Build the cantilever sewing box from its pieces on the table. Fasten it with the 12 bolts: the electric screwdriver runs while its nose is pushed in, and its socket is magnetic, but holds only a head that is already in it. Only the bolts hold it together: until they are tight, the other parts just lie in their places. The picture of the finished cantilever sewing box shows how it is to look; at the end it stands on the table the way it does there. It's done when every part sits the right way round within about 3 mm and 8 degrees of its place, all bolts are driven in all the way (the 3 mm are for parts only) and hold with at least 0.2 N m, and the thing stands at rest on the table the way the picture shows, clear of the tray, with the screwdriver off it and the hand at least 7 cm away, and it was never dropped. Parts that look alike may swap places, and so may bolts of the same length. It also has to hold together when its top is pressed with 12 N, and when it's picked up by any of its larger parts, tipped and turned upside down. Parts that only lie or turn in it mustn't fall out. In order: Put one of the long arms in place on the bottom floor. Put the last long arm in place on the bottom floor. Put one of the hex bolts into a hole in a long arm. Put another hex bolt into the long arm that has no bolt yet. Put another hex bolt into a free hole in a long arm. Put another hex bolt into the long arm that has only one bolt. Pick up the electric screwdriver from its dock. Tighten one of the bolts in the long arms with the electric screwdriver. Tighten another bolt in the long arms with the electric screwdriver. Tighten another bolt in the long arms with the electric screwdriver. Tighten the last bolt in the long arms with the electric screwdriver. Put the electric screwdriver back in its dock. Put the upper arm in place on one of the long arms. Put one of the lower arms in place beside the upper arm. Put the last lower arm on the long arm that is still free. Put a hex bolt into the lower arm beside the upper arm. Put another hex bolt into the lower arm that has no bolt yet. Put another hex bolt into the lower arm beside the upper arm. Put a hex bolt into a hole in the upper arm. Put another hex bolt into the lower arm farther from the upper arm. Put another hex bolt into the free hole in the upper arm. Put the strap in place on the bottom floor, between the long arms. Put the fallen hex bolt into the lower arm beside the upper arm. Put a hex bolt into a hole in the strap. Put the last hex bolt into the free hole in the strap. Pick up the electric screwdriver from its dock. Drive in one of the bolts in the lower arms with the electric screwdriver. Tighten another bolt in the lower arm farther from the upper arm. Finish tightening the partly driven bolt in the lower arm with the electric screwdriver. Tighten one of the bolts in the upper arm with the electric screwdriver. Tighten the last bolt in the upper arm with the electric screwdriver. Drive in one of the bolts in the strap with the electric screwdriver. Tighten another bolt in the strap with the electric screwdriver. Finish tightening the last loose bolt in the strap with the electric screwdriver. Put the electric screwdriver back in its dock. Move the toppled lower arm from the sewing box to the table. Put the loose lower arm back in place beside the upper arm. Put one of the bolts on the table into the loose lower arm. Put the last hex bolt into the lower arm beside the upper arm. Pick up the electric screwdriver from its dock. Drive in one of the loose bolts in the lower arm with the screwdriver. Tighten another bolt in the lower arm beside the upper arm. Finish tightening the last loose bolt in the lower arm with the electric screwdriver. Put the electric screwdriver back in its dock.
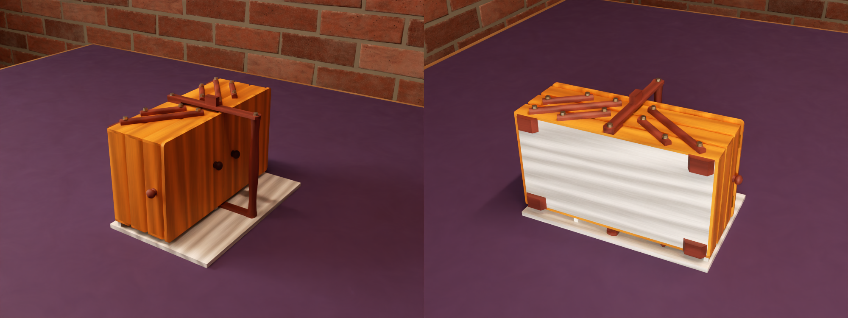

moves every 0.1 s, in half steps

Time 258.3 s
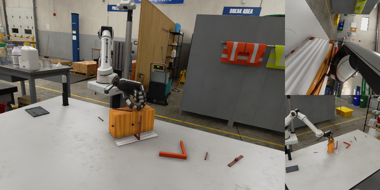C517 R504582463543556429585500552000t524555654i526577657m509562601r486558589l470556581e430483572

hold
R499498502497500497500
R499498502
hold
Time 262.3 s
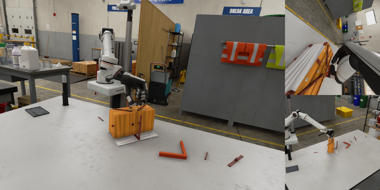C517 R504579464530582451585500553000t524552654i526581657m508561605r486557594l470556585e433487569

R504488493532500521500
R503490495532502521500
R505490495532502519500
R504500499532502519500
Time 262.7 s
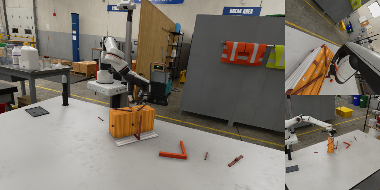C517 R504577463518594470585500553000t524552654i526581657m508561605r486557594l470556585e437501559

R503498497520500511500
R502494499507500504500
hold
R501498504
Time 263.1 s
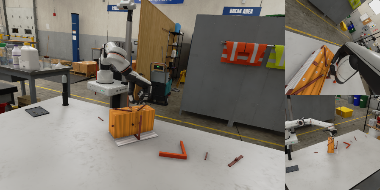C517 R504577463513597479585500553000t524552654i526581657m508561605r486557594l470556585e440513554

hold
hold
hold
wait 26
R491492504500502500500
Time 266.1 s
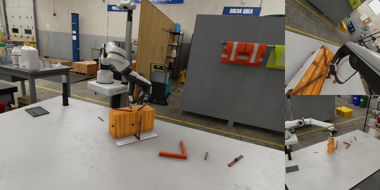C517 R504577463513597479585500553000t524552654i526581657m508561605r486557594l470556585e440513554

R477486502502504501500
R460484502506504500500
R450490503510506501500
R435494502512508501500
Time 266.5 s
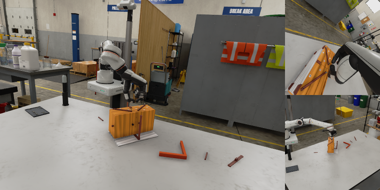C517 R496575463512598482587498550000t524552654i526581657m508561605r486557594l470556585e436511553

R425496501512510501500
R417502503514512502500
R409504508516512502500
R403506508518512503500
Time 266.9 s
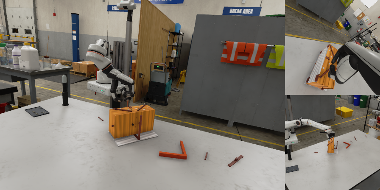C517 R478575463510599491591494542000t524552654i526581657m508561605r486557594l470556585e428509552

R402508510518512503500
R404510512516512502500
R405512517516512500500
R404512519516512500500
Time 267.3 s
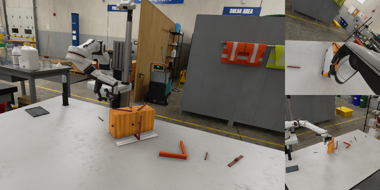C517 R459577465510600501594491533000t524552654i526581657m508561605r486557594l470556585e418510552

R402514518516512502500
R402516518516514502500
R406518521515514500500
R405518523513514499500
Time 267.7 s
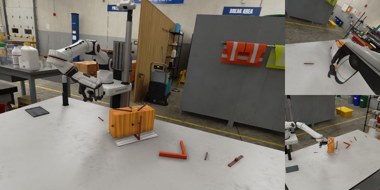C517 R436582470511599513597486520000t524552654i526581657m508561605r486557594l470556585e408510552

R407518525512514501500
R407522524512514501500
R408526522512514501500
R406528519510514501500
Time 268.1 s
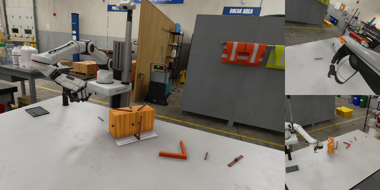C517 R415587475513597521599485508000t524552654i526581657m508561605r486557594l470556585e397512553

R406532519508514502500
R404532521508516502500
R406532521508518502500
R408530522505518503500
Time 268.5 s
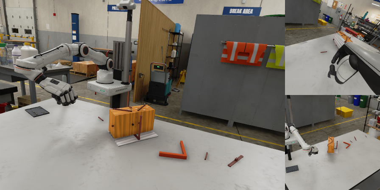C517 R394594479516595525599485495000t524552654i526581657m508561605r486557594l470556585e386517554

R410528522505518505500
R408526522503518505500
R408526522503520505500
R408528522503520505500
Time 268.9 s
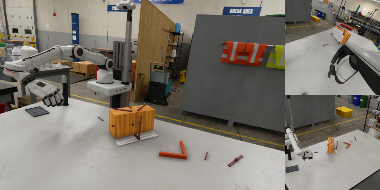C517 R374601483518595526597488479000t524552654i526581657m508561605r486557594l470556585e376521557

R408530522500520506500
R408530522500520508500
R414528521500520508500
R413528523499520510500
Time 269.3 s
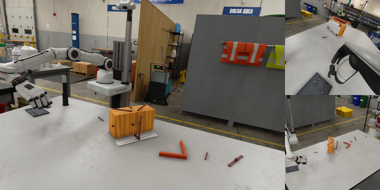C517 R354608488518595525593492464000t524552654i526581657m508561605r486557594l470556585e367525562

R413530525499520510500
R417526526499518510500
R423524526497516510500
R432520524497514510500
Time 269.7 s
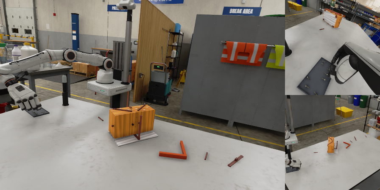C517 R336614493516596522587497451000t524552654i526581657m508561605r486557594l470556585e359529567

R446516519499512510500
R457516514498510508500
R470516511498506506500
R482512508
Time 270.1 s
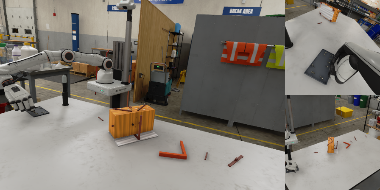C517 R325619496513597521583501444000t524552654i526581657m508561605r486557594l470556585e355531569

R493504502499500504500
hold
hold
hold
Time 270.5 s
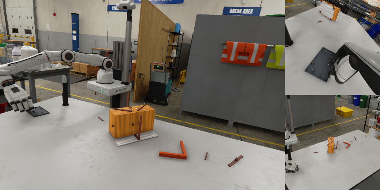C517 R324619496512597521583502444000t524552654i526581657m508561605r486557594l470556585e355531570

hold
hold
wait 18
R503498505501504498500t500504500i500496500
R508496517506512491500t500505500i500495500
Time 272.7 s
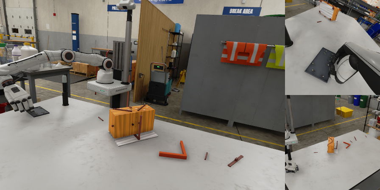C517 R325619497514597521582501442000t524554654i526580657m508561605r486557594l470556585e355530570

R512498526510520486500i500495500
R512502526510524486500t501504500i501495499
R510506519509520488500t500499500i500498499
R507508512506510493500t501501499i501497498m500501497r500501497l500500498
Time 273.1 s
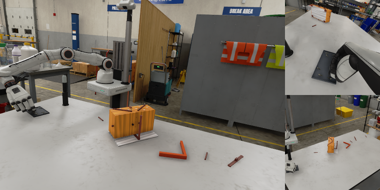C517 R327620501525593525573499431000t524558655i526576657m509561605r486557594l470556585e354527572

R504508507t500501499i500497498m500500496r500500496l500500496
R501502502m500500495r500500496
R499500498i500498499m500500496r500500496l500501496
R497500497m500501496
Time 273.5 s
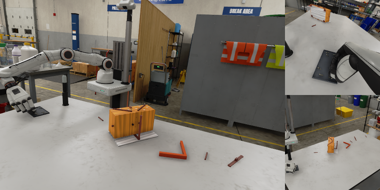C517 R327621502527593526572499430000t524557654i526575656m509562599r486557589l470556580e353528572

R495498497r499501497
R495498495l500500499
R495498495
R497498495
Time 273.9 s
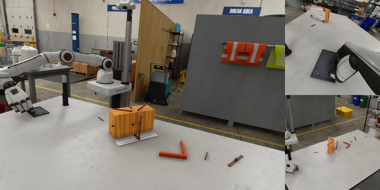C517 R326621500526593526572499430000t524557654i526575656m509563597r485558586l469557578e353532572

R497496495498498501500l501500500
R499490496494488507500t500499500i500501500m500499502r500500502l501500502
R499486496491480512500t500497500i500504500m500498505r501498504l501498504
R496486491488478515500t500496500i499505500m500500507r501498505l501498504
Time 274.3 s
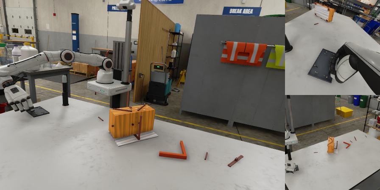C517 R325620499520595524577499437000t524556654i526577656m509561599r486557588l470556580e354531571

R493490486490482514500m500500506r500499504l500499504
R490494481494490507500r500500503
R490500483r500501502
R494502492
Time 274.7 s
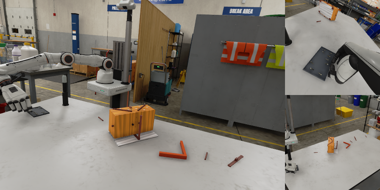C517 R322619495512597520582501443000t524553654i526581656m509561605r486557593l470555584e355536569

hold
hold
R499498502
hold
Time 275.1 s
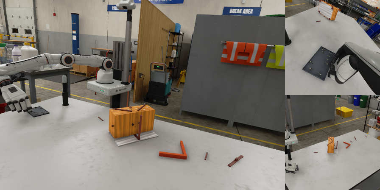C517 R322619494512597520582501443000t524553654i526581656m509561605r486557593l470555584e354538569

hold
hold
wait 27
R508498500
R518498492500498500500
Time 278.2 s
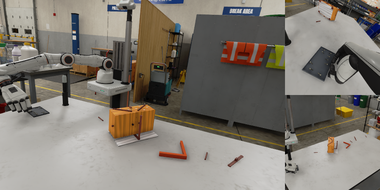C517 R323619494513597520582501443000t524553654i526581656m509561605r486557593l470555584e355537569

R531496485
R538496481499496502500
R543496478499494502500
R543498478
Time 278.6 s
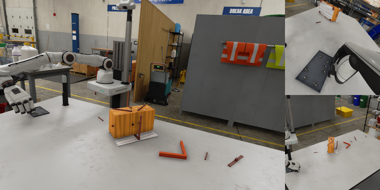C517 R331619489511597521584502446000t524553654i526581656m509561605r486557593l470555584e358533566

R540498481500496500500
R535498486
R523498490
hold
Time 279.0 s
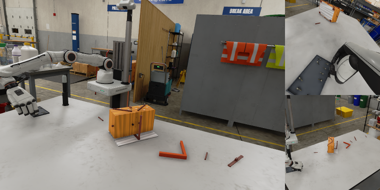C517 R337619486511597522585502448000t524553654i526581656m509561605r486557593l470555584e361531564

R502498501
hold
hold
hold
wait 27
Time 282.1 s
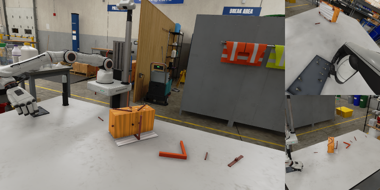C517 R337619486511597521585502447000t524553654i526581656m509561605r486557593l470555584e362531564

R504498509501504496500t500504500i501495500
R508498518504514493500
R510498523507522489500t500504500
R511500521509524488500t500503501i500496500
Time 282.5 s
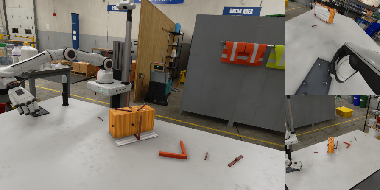C517 R340619490519595523578499438000t524557654i527576657m509561605r486557593l470555584e361526566

R510504519509522490500t500499500i500499500
R506506516506518491500t500501499i500497499m500501498r500500498l500501499
R505508512503512495500t500502498i500497498m500500496r500500496l500501497
R504508507t500503499m500500495r500500496l501500496
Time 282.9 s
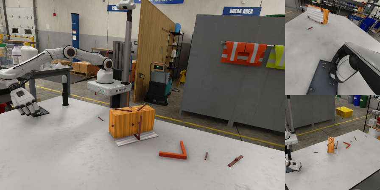C517 R341621492527593525570498429000t524557654i526575657m509562602r486557591l470556582e359523568

R503504503m500500496r500501496l501501496
R500500500m500500496l500501497
R498498499r499501497
R497498497m500500498r499501498
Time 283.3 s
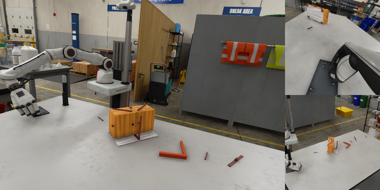C517 R341621492527593525571498429000t524557654i526575656m509562598r486558587l470557579e359524568

R495498495
R493498494
R495500497
R495498497
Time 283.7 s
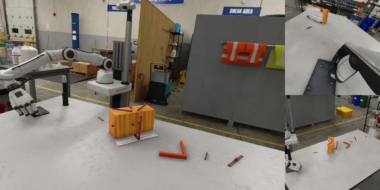C517 R340621491527593525571498429000t524557654i526575656m509562597r486558586l470557578e359527567

R497494495497494503500t500501499
R499488498494484509500t500499500i500501500m500500503r500500503l500499502
R499486496490480514500t500496500i499505500m499502505l501498504
R495486488488480515500i499506500m499502505l501499506
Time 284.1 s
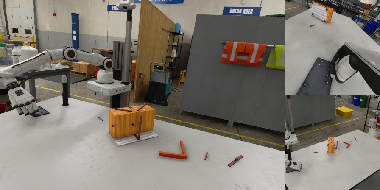C517 R339620489519595523577500436000t524556654i526577657m509562600r486558589l469556580e360526567

R492492483491484512500m500500503r500500503l501499503
R489498481497492505500m500500503r500500503l500500502
R489500485m500499502r500500503l500500501
Rm500499502r500499502
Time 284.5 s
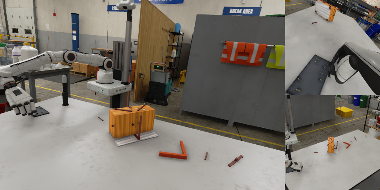C517 R336619485513597520582501442000t524553654i526581657m509563604r486558592l470555584e361531565

Rm500499502r500499502
hold
hold
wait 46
R501498502t500502500i500497500
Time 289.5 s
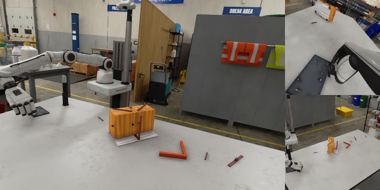C517 R336619485513597520582501442000t524553654i526581657m509562606r486557594l470555585e361531565

R507498512503508497500t500504500i500495500
R511498519506516491500
R512498524507522487500t500504501i500495500
R511500521507522487500t500503501i500496500
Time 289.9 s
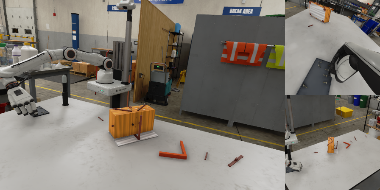C517 R339619489522595523574499432000t524557655i526577657m509561605r486557594l470555585e360526567

R510504519507518489500t501500500i500498499m500500499r500500499
R507508512506514491500t501502499i501496498m500500496r500500496l501501497
R506508508i501496498m500500495l501500496
R503506505t500503499m500500495r500500496l501500496
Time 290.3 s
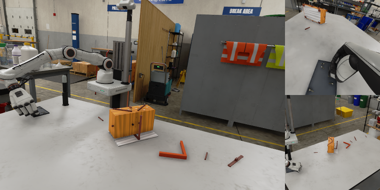C517 R340621491529593524568498426000t525557655i527575657m509562601r486557590l470556581e359524568

Rm500500496r500501496l500501497
R498500499m500501497
R497498497l500501498
R495500497m500500499r500501499
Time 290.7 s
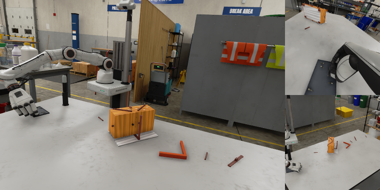C517 R339621490529593524568498426000t524558655i527575657m509563598r486558587l470557578e359525568

R495498497m500500499
R495498497
R495498497
R495498497499498502500
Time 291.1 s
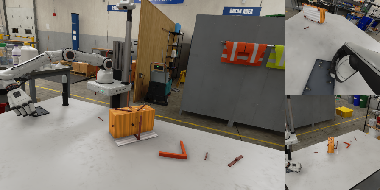C517 R338621489528593524568498427000t524558655i527575657m509562597r486559586l470557578e358528568

R497492495494490507500t500501499i500499499m500500502r500500501l501499501
R499486496490482514500t500497499i499503499m500499505r500498504l501498504
R498484491490478516500t500495500i499505500m500498506r500497505l500499506
R493488486490480514500i499505500m499499505r500498504
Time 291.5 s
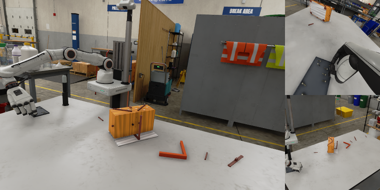C517 R337619487516596521577501436000t524554654i526579657m509561602r486556591l470555583e360526567

R488494482494488509500m499500503r500500503l500500503
R488498484m499501502
R492502490m500501502r500501502
hold
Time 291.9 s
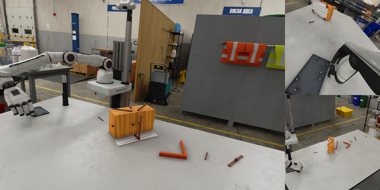C517 R334619484513597520579501439000t524553655i526581657m509562605r486557593l470555585e360533565

hold
hold
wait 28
R498498506
R492496516500502500500
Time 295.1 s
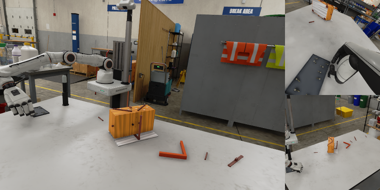C517 R334619484513597520579501439000t524552655i526581657m509562605r486557594l470555585e360533565

R484496529500506500500
R476496537500506500500
R474498539500506500500
R477498533500506500500
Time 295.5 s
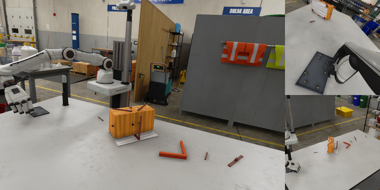C517 R329619491514597519576501436000t524552655i526581657m509562605r486557594l470555585e358526569

R483498525500506500500
R493498513
hold
R499498502
